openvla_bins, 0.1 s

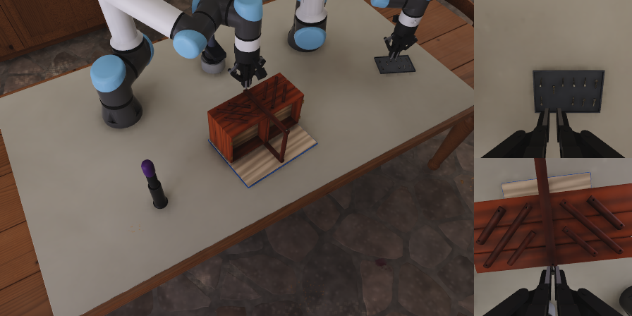R 31 -252 1242, 0 55 83, -87 41 -27, 4. L 628 -419 1520, 0 55 84, 100 -7 5, 10. Camera 1119, 0 -55 -83

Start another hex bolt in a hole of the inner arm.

128 128 128 128 128 128 0 129 126 130 128 128 128 30
